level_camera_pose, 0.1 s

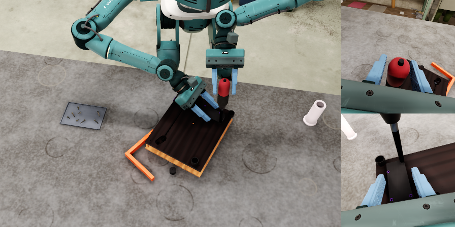R 142 999 650, 72 53 -45, -53 0 -85, 52. L 161 818 606, -3 44 -90, -99 11 9, 44. Base. Camera 1830, 0 84 54, 100 0 0
R536750412572553455447500415052 L540705402497544410401511509044 B500500500

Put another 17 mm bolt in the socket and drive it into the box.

R533746410570556457447500415014 L540705402496544410401511509044
